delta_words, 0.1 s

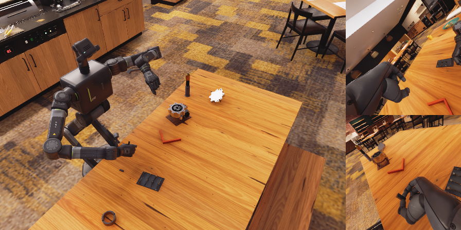R -306 1267 1104, -19 58 79, 97 24 6, 1, tips 17 35 106, 19 56 108, 7 45 63, -10 43 56, -22 42 51. L -137 1007 1316, 30 90 -32, -34 42 84, 9, tips 15 -30 124, 16 -64 126, 7 -44 74, -10 -40 66, -21 -39 59. Base. Camera 1383, -1 67 74, 100 2 0

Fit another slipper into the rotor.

R up 5 near 2 tipaway 2 cw 2 tipleft 1 close 1t501505497i501493496m500500500r500500500l500500500 L left 13 up 3 near 18 tipnear 1 cw 10 tipright 3 open 1t500500500i500501500m500500500r500500500l500500500 B500500500
